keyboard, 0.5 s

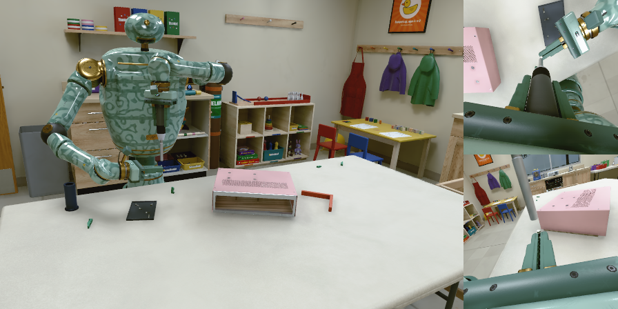R -262 463 1261, 86 9 50, 50 -1 -87, 2. L -253 283 1271, 0 100 -1, -96 1 29, 33. Base. Camera 600, 1 30 95, 100 -4 0

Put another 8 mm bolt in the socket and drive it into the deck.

R> d2 w2 z2 L> d1 f3 x33
